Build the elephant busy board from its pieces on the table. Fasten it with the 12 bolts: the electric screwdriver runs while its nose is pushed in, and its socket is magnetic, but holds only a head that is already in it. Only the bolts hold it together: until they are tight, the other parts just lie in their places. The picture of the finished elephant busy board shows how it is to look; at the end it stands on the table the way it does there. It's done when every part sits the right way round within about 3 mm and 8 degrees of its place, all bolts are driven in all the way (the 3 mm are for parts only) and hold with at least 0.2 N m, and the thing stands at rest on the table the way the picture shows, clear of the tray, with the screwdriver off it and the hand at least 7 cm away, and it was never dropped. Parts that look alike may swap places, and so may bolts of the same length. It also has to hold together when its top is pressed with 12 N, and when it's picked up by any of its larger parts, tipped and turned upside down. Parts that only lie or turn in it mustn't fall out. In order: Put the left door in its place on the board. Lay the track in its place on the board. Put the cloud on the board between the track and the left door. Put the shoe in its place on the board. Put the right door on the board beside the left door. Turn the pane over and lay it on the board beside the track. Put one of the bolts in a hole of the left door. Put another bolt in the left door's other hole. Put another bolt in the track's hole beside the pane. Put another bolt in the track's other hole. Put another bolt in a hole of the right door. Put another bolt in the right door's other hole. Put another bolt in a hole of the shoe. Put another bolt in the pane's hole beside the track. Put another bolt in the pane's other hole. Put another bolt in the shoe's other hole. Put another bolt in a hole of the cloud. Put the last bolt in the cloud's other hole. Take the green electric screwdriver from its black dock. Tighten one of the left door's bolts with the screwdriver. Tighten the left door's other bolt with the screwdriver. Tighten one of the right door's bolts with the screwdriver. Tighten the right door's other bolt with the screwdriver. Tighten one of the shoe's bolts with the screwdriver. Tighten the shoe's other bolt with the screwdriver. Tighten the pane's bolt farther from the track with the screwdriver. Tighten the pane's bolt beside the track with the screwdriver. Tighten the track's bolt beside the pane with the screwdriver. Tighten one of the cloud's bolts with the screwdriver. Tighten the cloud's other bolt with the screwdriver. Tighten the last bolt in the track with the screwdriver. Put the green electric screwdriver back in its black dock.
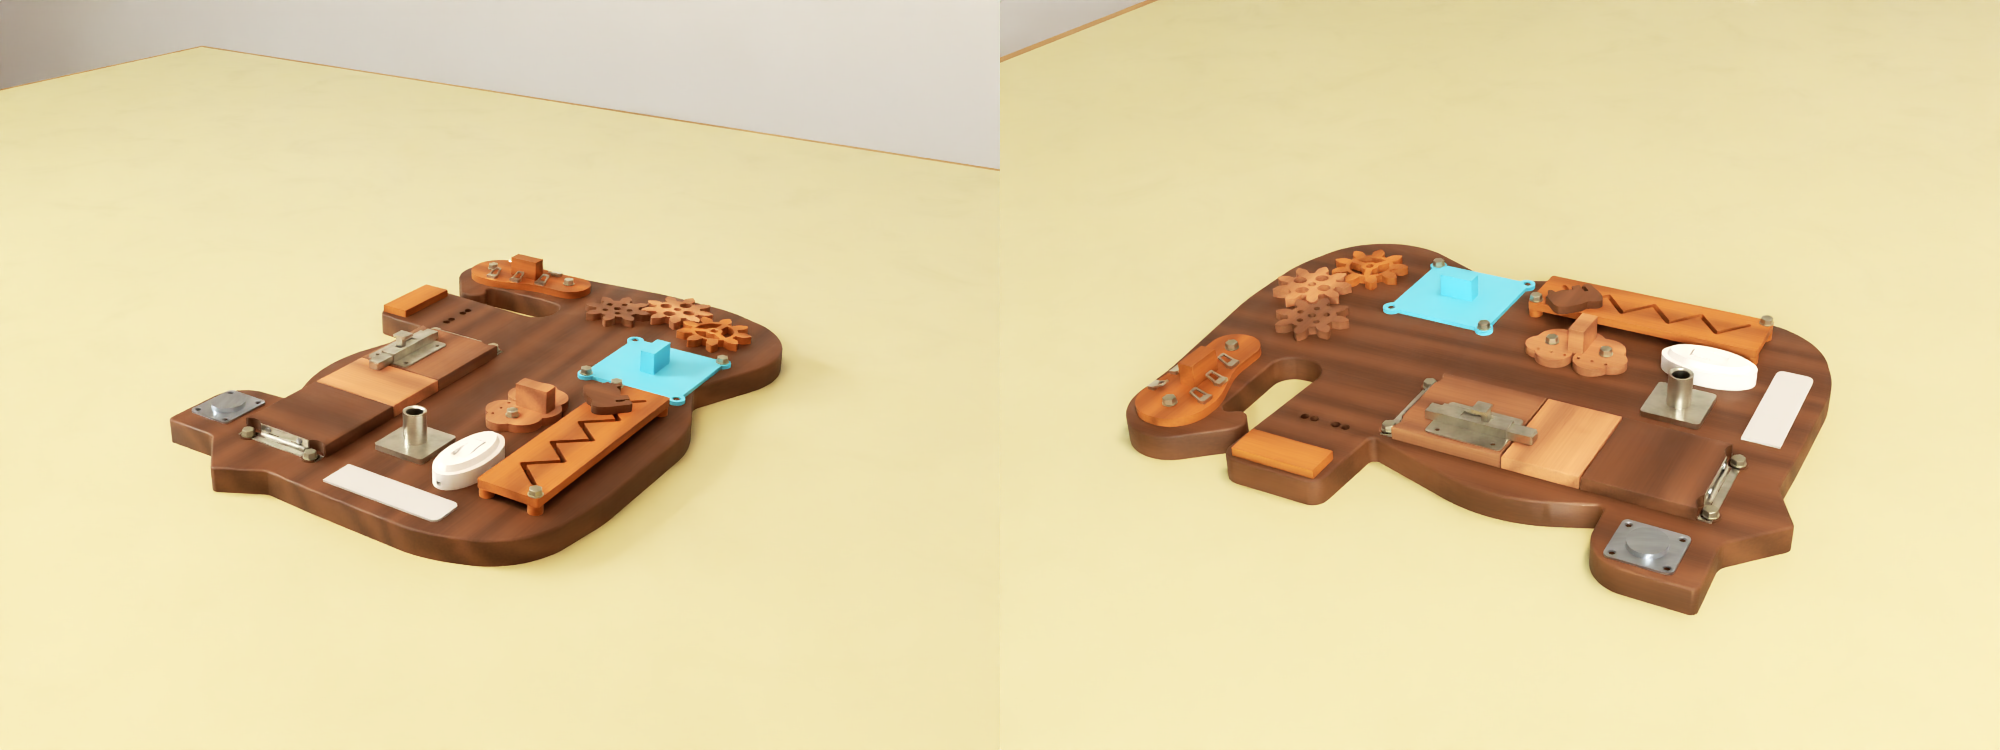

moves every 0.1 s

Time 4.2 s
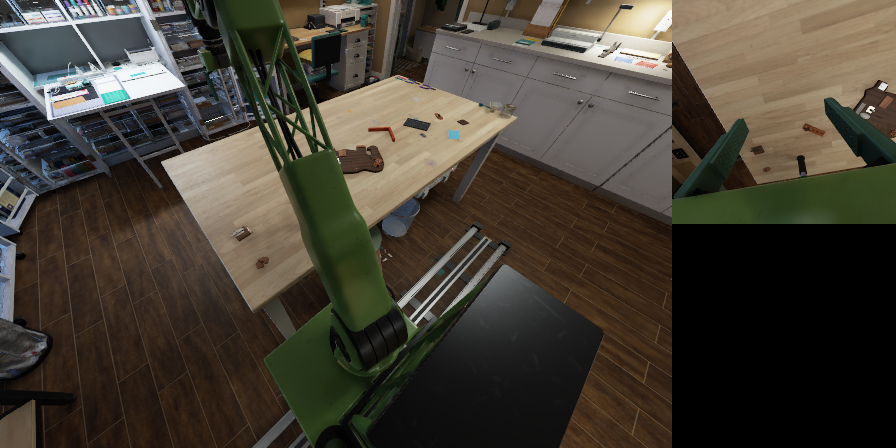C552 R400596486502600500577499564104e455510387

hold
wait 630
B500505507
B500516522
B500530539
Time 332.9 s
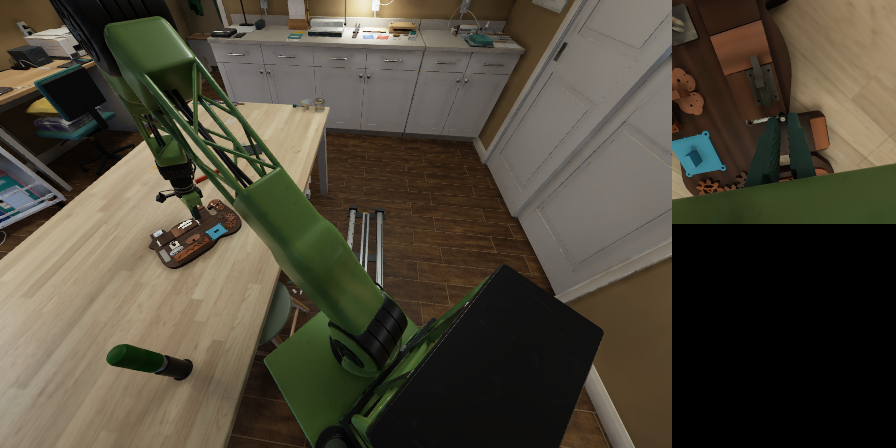C552 R357680400488599490428499570012e415521366

hold
hold
hold
hold
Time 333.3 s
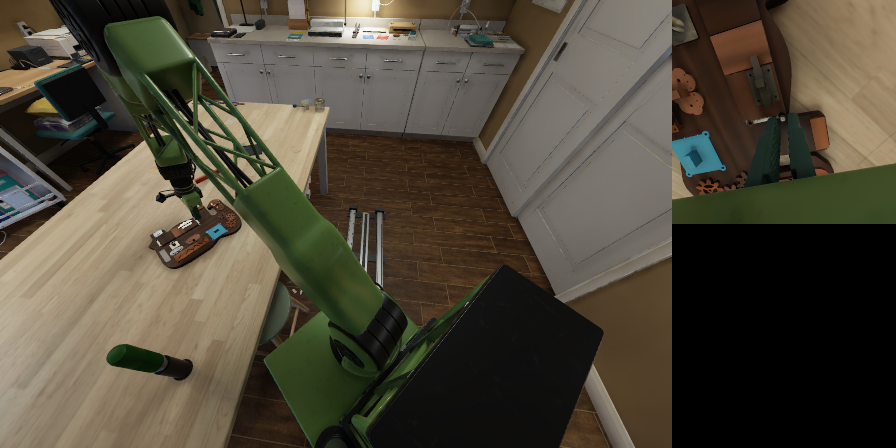C552 R357680400488599490428499570012e415521366

hold
hold
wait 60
R500497500
R500484500
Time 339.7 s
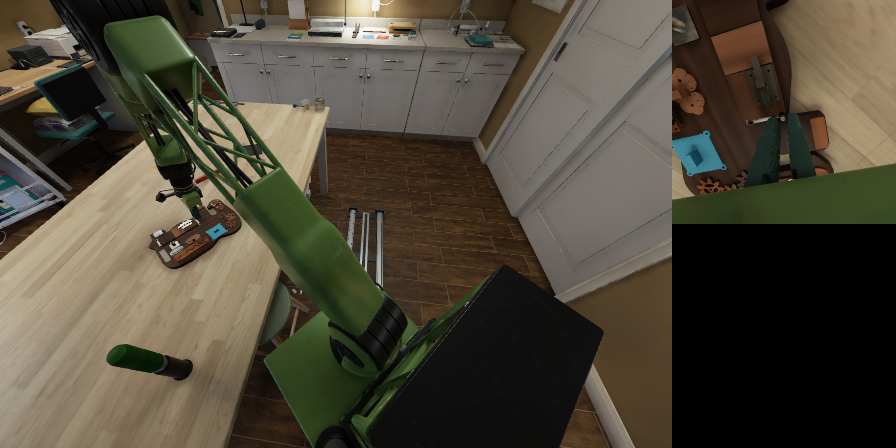C552 R357679400488599490428499570012e415521366

R500473505501499499500
R501474518505497497500
R502485533508495495528
R503495545511493494500
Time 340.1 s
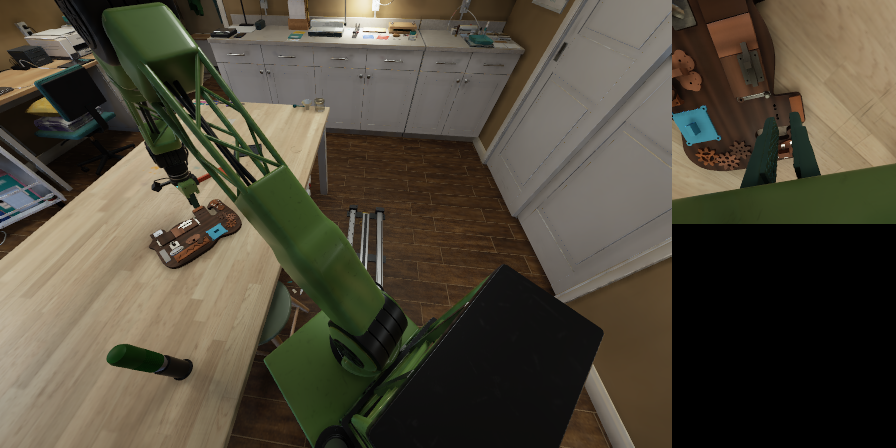C552 R357670408492600496426497567016e419517364

R504501552514491493500
R504503555515490492500
R503502556516490493500
R503504557516490494500
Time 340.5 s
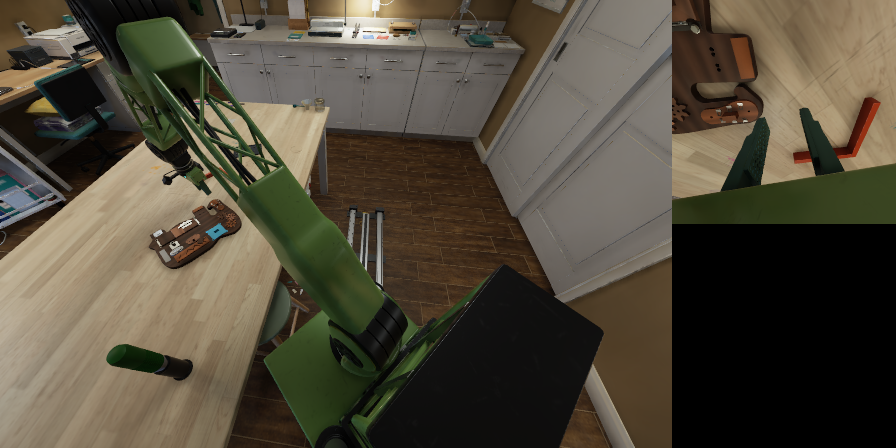C552 R359671433503598518415493553040e417522370

R503503556516490494500
R504502556516490495500
R504503556517490495500
R504502556517490496500
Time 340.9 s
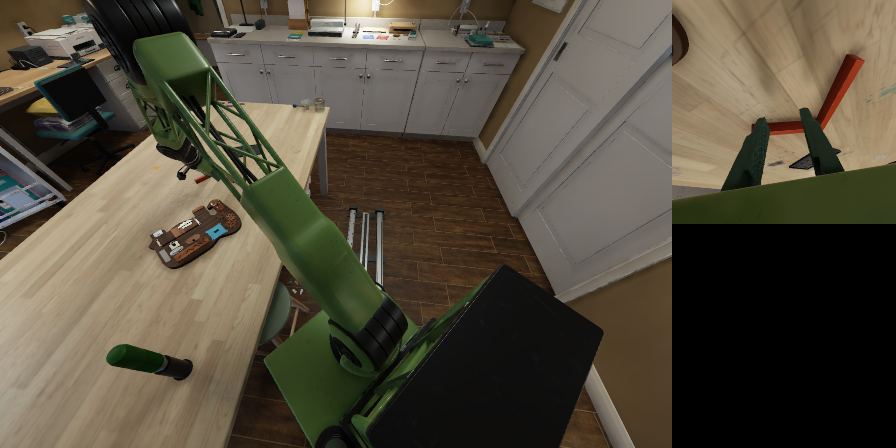C552 R361672457506591540408490538040e416528376

R502503555517489497500
R502502553516489497500
R502502550516490497500
R502502548515490498500
